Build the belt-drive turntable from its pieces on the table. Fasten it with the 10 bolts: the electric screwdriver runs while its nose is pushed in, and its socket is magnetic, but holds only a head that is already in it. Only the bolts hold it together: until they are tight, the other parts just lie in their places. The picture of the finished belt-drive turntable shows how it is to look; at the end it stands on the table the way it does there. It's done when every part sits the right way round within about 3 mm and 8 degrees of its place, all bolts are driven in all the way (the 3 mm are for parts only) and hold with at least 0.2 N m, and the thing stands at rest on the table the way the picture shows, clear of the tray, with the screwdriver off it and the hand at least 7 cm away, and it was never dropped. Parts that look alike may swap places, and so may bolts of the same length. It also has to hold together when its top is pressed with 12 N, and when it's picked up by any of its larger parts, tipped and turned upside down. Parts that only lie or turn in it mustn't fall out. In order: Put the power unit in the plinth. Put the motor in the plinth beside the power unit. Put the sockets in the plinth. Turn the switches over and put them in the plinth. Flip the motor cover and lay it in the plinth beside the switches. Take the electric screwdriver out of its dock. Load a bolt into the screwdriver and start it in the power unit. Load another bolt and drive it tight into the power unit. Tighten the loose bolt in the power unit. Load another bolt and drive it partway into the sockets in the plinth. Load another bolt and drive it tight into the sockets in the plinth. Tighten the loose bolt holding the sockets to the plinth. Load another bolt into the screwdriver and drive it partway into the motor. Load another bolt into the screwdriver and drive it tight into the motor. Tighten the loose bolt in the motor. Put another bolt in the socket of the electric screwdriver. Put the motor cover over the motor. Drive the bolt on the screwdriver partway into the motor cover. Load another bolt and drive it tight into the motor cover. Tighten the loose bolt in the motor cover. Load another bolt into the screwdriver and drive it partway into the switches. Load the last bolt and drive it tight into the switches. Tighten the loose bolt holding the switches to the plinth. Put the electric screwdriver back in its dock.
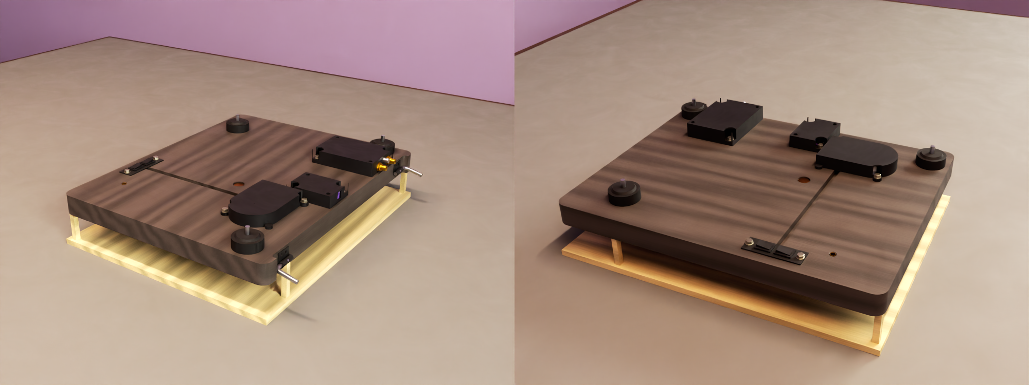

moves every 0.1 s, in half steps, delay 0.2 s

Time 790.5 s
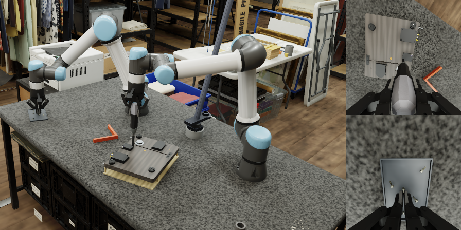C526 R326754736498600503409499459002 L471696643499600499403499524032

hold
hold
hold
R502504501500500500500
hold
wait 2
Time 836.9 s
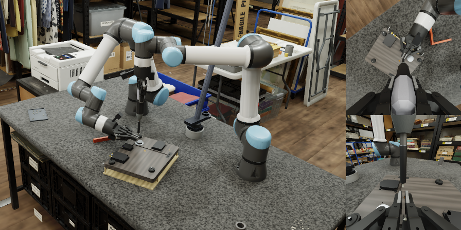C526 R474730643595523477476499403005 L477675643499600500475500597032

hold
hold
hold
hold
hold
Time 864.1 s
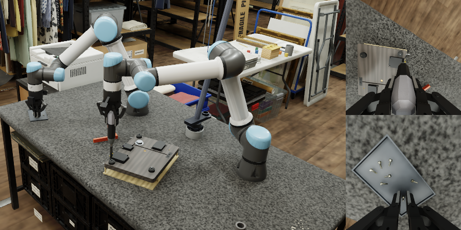C526 R327754727499600499596501473010 L448696615500600499403500523032

hold
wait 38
L500504500
L500510500
L500510500
hold
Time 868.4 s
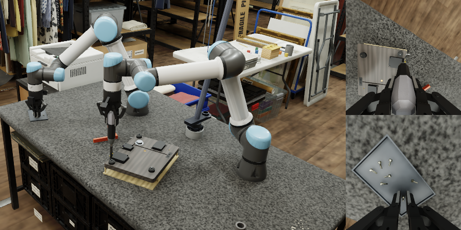C526 R327754727499600499596501473010 L448696615500600499403500523032

hold
hold
L500506500
hold
hold
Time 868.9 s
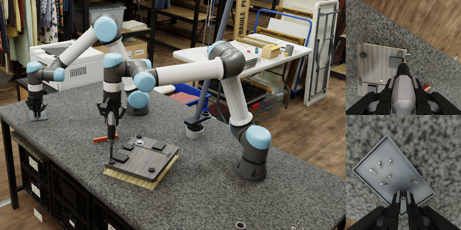C526 R327754727499600499596501473010 L448696615500600499403500523032

hold
hold
hold
hold
hold
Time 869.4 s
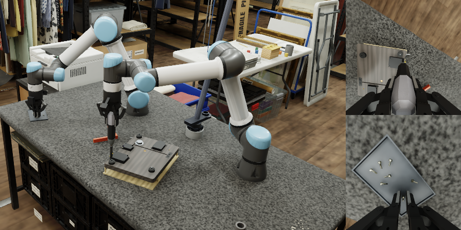C526 R327754727499600499596501473010 L448697615500600499403500523032

L500500500
L500496500
L500494500
L500494500
L500496500
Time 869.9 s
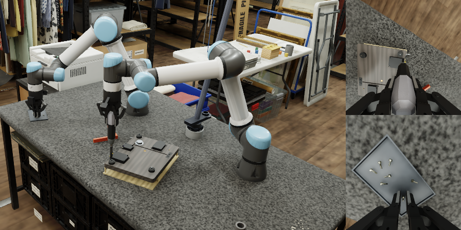C526 R327754727499600499596501473010 L448696615500600499403500523032

L500498500
hold
hold
hold
hold
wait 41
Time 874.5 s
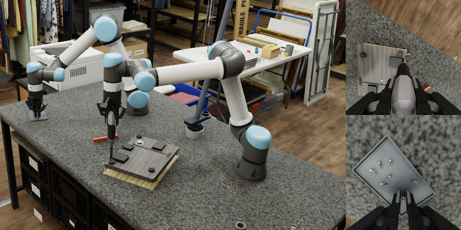C526 R327754727499600499596501473010 L448696615500600499403500523032

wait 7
R500498500 L500494500
R500492497 L500488500
R498484493 L500480500
R498476490499500502503 L503474503
R496470486497500500503 L509470508
R495470485497500500495 L518462519
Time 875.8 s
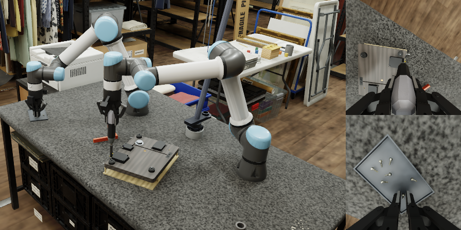C526 R327753726499600499596501473010 L448695615500600499403500523032

R496478489 L529458531
R498488493 L541458541
L553456549
L559456557
R500500500 L561456561
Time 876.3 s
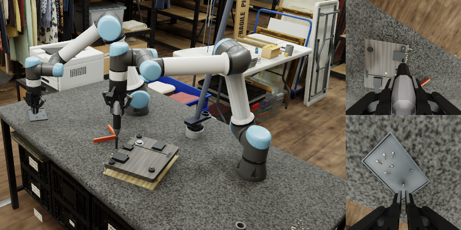C526 R326746723498600498596501473007 L455685621500600499403500523032

L560458558
L556460554
L545464545500500500500
L535474533
L524484524
